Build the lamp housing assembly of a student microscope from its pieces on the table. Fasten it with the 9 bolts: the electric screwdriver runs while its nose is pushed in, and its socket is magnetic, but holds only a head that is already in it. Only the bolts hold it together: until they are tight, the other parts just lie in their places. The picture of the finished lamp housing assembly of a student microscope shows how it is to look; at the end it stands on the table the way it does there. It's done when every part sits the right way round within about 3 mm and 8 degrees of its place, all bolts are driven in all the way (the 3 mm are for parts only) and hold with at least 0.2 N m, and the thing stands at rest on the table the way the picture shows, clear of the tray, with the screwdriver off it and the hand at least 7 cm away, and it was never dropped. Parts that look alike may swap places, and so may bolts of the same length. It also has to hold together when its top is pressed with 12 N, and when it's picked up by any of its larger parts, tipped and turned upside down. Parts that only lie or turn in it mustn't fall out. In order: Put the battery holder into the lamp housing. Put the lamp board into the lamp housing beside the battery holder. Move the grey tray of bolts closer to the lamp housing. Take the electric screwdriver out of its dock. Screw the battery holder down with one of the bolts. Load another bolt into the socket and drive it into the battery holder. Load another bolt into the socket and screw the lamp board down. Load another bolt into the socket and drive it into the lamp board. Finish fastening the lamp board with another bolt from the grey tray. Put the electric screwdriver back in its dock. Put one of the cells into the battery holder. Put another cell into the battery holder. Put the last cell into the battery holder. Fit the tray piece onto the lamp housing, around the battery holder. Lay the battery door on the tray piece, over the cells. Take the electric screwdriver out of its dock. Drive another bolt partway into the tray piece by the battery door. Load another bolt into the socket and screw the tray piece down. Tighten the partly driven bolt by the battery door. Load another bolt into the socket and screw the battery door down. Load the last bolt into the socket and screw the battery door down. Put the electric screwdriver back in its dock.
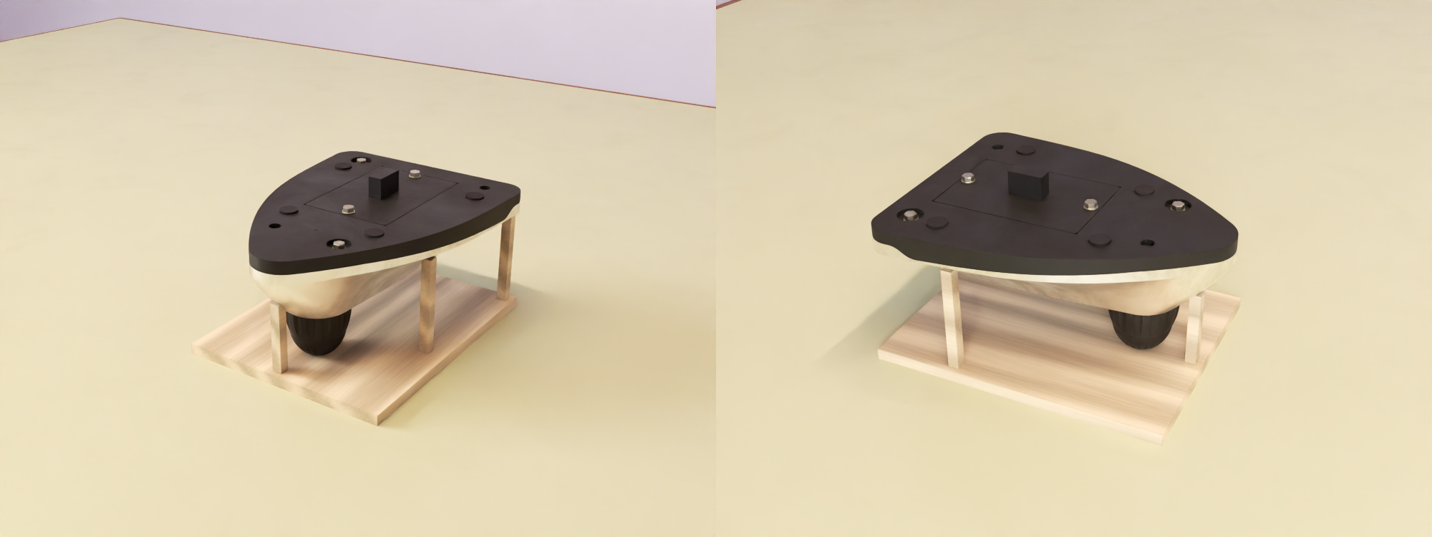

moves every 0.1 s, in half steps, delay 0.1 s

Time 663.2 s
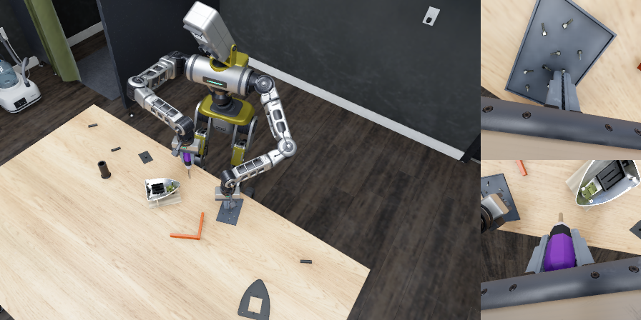C550 R454806501501600500401501517032e401748550 L498864482499600500400499495002e561796516

hold
hold
hold
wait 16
L500502500500500500509
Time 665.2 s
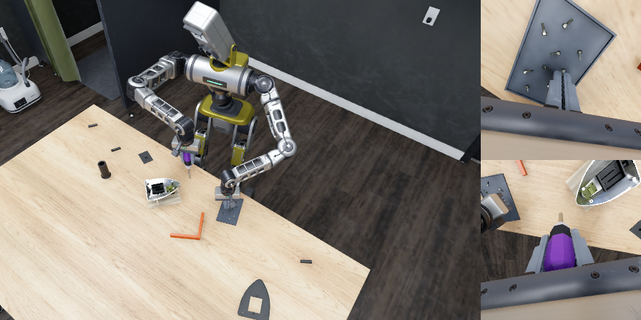C550 R454806501501600500402501517032e401748550 L498864482499600500400499495002e561796516

L500498500
L500492502
L500484500
L498478500500496502500
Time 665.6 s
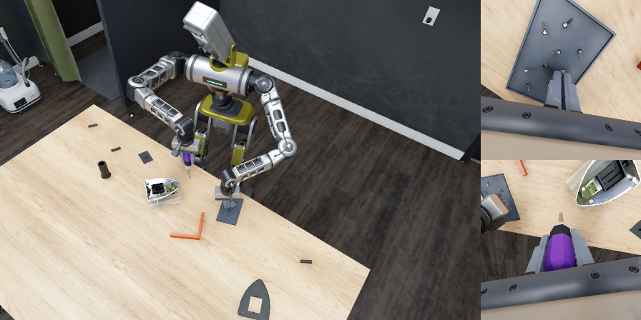C550 R454806501501600500402501517032e401748550 L498863482500600500400500495002e561796516

L494476500502490504500
L490478502502478506500
L486484507502462512500
L480490509505446516500
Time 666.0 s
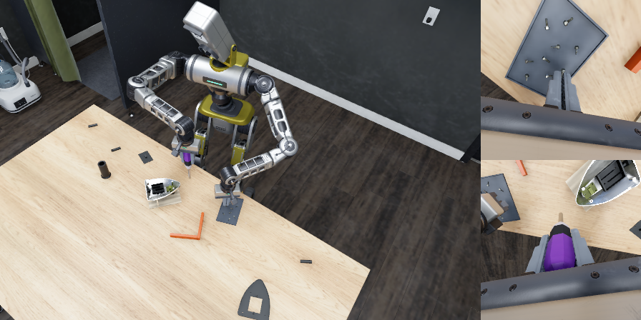C550 R454806501501600500402501517032e401748550 L496858482495600501402496483002e562795516

L478494511507434520500
L474496511511428522500
L474498511515426521500
L472496511517426521500
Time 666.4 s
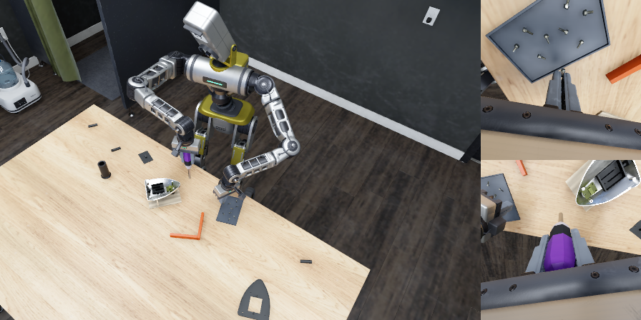C550 R454806501501600500401501517032e401748550 L491856485480598501424485436002e565798519

L474496511519426521500
L474496511523428521500
L474496511527430521500
L475494513531430523500
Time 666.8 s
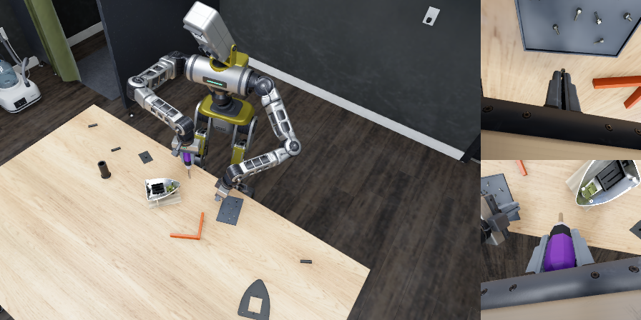C550 R454806501501600500402501517032e401748550 L486855487463593500473490404002e567802523

L475494513533430523500e513518517
L474494511535432521500
L474494511539436520500
L474494511541438522500
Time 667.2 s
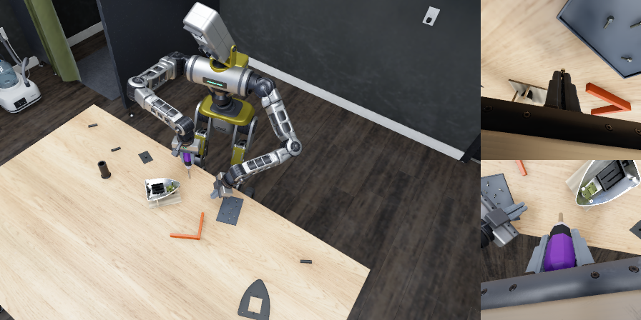C550 R454806501501600500401501517032e401748550 L481854489450587500519511402002e569807528

L474496511543438522500
L474494511547440520500
L474492511549442520500
L474494511551444522500
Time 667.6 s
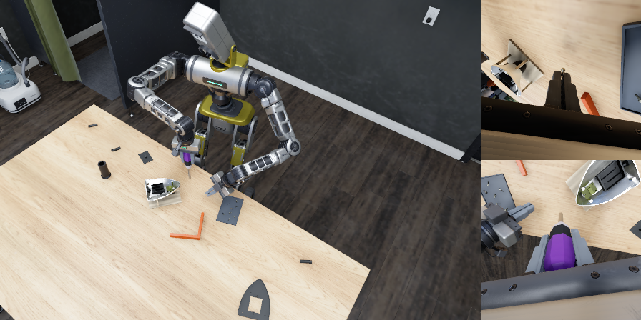C550 R454806501501600500402501517032e401748550 L474853492434575501558551436002e569812533

L475494513555446522500
L477494513557450522500
L476492511557452522500
L478492511559454520500
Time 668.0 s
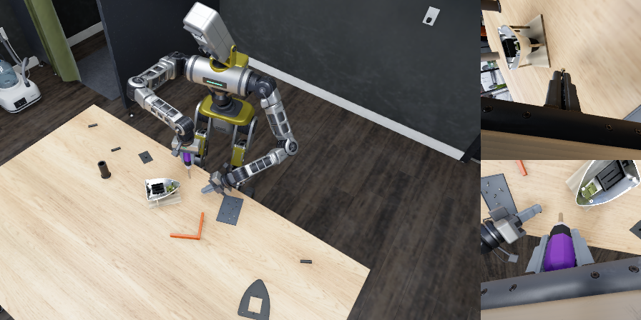C550 R454806501501600500402501517032e401748550 L469851494422563501562577489002e568817539

L476492511563458521500
L476492511565460521500
L476492511565462521500
L476492511567464521500
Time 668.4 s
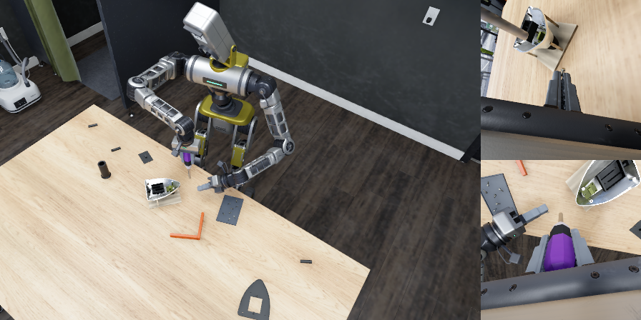C550 R454806501501600500402501517032e401748550 L464849497413549501544577546002e565822544

L477492513569468521500
L476492511569472519500
L478492511569474519500
L480492511567478519500
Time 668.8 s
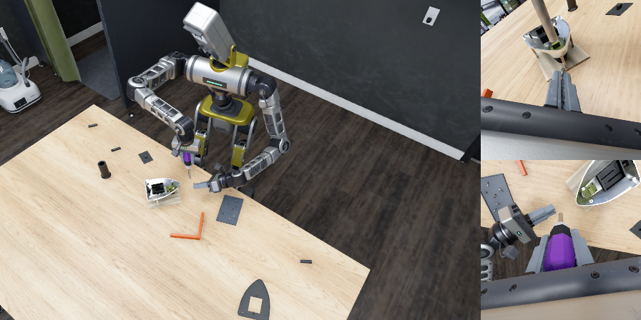C550 R454806501501600500402501517032e401748550 L458848499406533501517546587002e560827550

L482492509561482519500
L484494507551488516500
L490496504534492511500
L494496502518496505500
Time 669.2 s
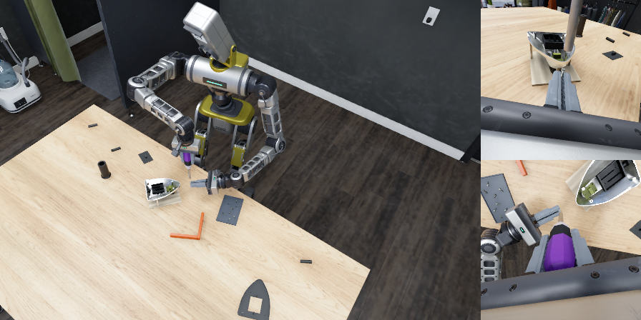C550 R454806501501600500402501517032e401748550 L455846501402521501503509600002e556830554

L498500502
L500500502502500500500
hold
L500500500
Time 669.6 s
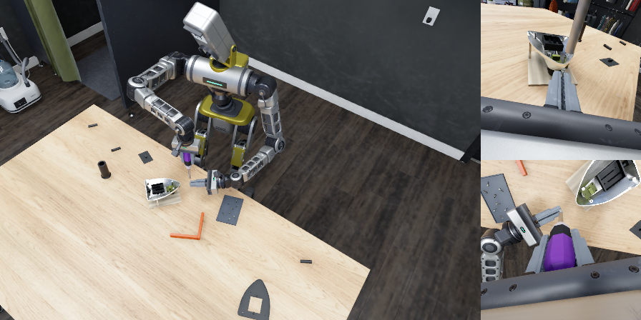C550 R454806501501600500401501517032e401748550 L454846501402518501501500600002e555830555

hold
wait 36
L500500500500500504500
L500500500501500512500
L498502500501500516500
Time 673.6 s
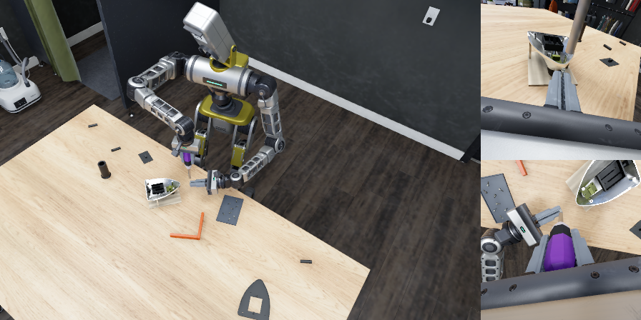C550 R454806501501600500401501517032e401748550 L454846501402518501501500600002e555830555

L496502500499500520500
L498502502499500518500
hold
hold
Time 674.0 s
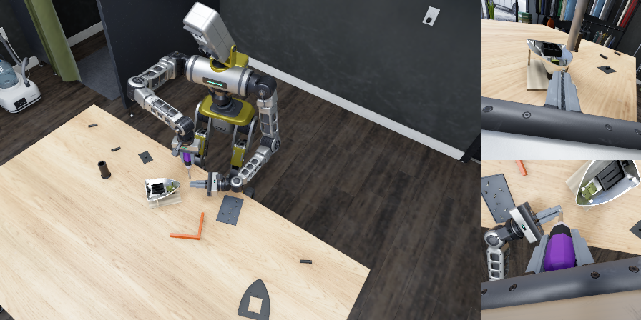C550 R454806501501600500402501517032e401748550 L454846501400505501501501600002e550833559

hold
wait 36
R500500500
R500508500
R500518500
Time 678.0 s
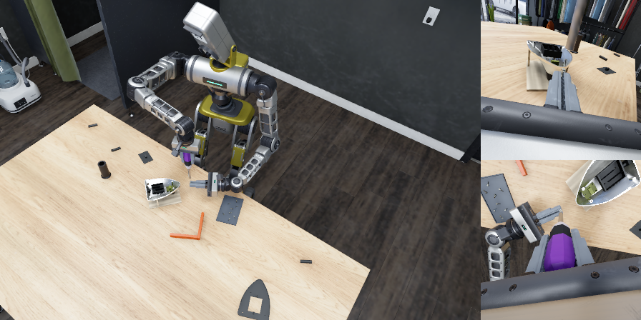C550 R454806501501600500402501517032e401748550 L454846501400503501501501600002e550833559

R500526500
R500528500
R500526500
R500520500
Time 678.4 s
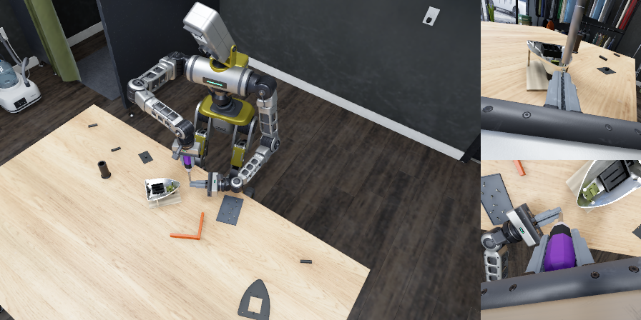C550 R454812501501600500402501517032e401751550 L454846501400503501501501600002e550833559

R500514500
R500514500
L498496500500500502509
R500506500
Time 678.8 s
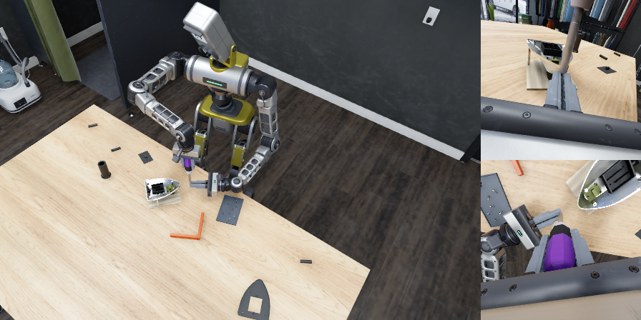C550 R454815501501600500402501517032e401753549 L454847501400504501501501600003e550833559

hold
R500502500
R500500500 L500494500
R500498500e500492502 L500494500
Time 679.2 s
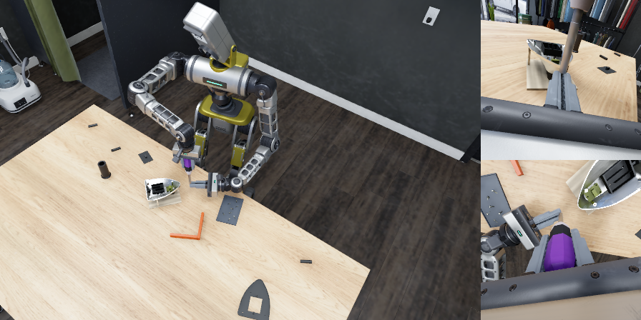C550 R454815501501600501402501517032e401753549 L454847501400504501501500600003e550833559

hold
hold
hold
hold
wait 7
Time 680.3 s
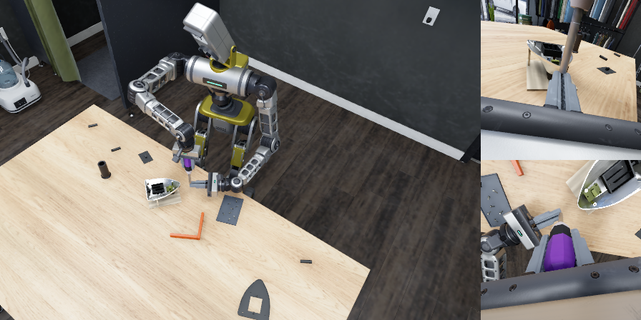C550 R454815501501600500402501517032e401752549 L454847501400503501501501600003e550833559

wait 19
L500498500500500500514
L500498500500500500507
L500502500500500500497
L500502500500500500497
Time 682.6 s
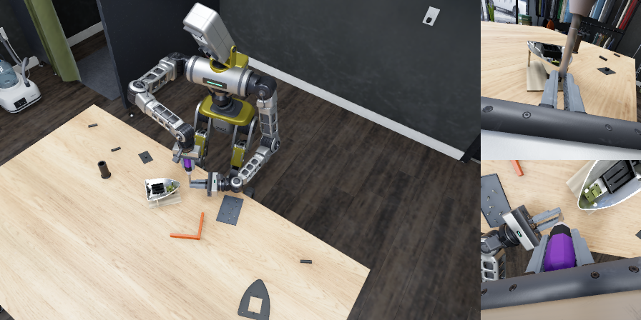C550 R454815501501600500401501517032e401752549 L454846501400503501501501600010e550833558

hold
L502502500
L502502500500498500509
hold
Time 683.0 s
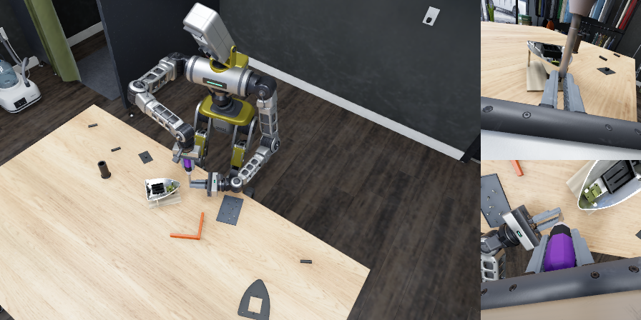C550 R454815501501600500402501517032e401752549 L454846501400503501501501600010e550833558

hold
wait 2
R500492502
R500488502 L502502500
R500482500 L508502500
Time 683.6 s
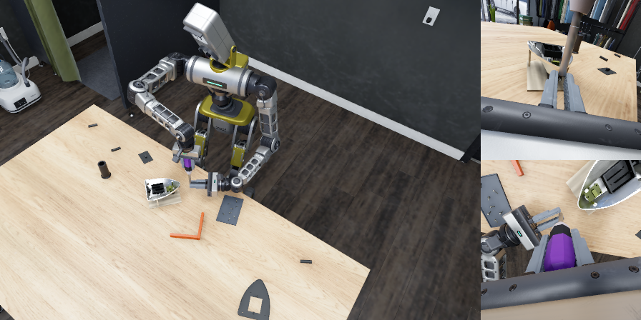C550 R454815501501600500402501517032e401752549 L454846501400503500500501600010e550833559

R498476500 L514500499
R490468498 L514494501500502500500
R476460495 L514490499500502498500
R454456490 L502476494500502494500
